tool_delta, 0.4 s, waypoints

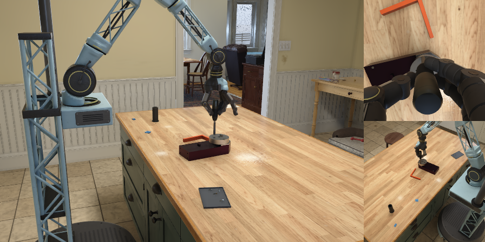R 169 402 1644, 2 100 7, 98 -3 19, 20, tips 0 -22 175, 30 8 177, 0 21 177, -30 95 176. Camera 1362, 0 26 96, 100 0 0

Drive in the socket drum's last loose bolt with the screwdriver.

R500499497500499500485t500518493i500494498m500479491r500500500
